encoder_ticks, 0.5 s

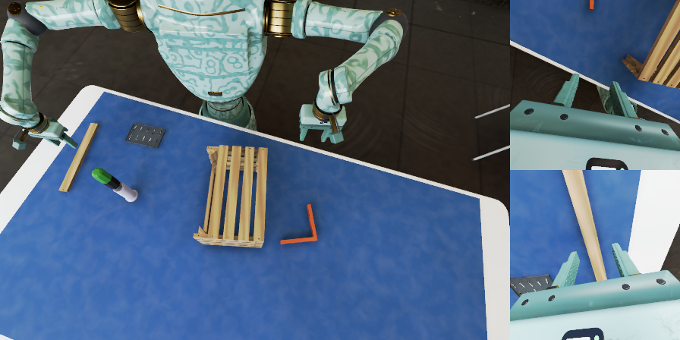R joints 96 85 -105 91 114 -85 -144, 407 -547 88, -1 0 -100, -8 -100 0, 57. L joints 131 67 -110 110 -114 115 4, 445 349 287, 0 0 -100, 0 -100 0, 53. Torso joints 282. Base. Camera 833 181 910, -40 0 -92, -5 100 2
3140,3015,853,3087,3342,1086,404,57,3536,2813,795,3305,747,3358,2089,53,282,0,0,2048

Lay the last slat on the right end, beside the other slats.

3125,2994,848,3077,3333,1110,406,57,3537,2813,795,3305,747,3358,2089,53,282,0,0,2048
